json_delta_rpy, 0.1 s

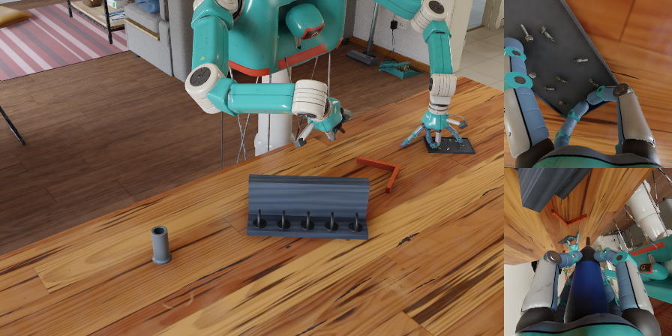R 473 -284 1046, -27 74 -62, -59 39 71, 28, tips 0 -20 123, 20 0 123, 0 21 123, -21 0 122. L 466 251 762, 0 0 -100, 79 -62 0, 4, tips 0 9 111, 96 0 108, 0 -9 111, -93 0 111. Base. Camera 1241 -1269 1702, -62 57 -54, 68 73 0

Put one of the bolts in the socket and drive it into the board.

{"right": {"grip": 0.10}, "left": {"grip": 0.00}}
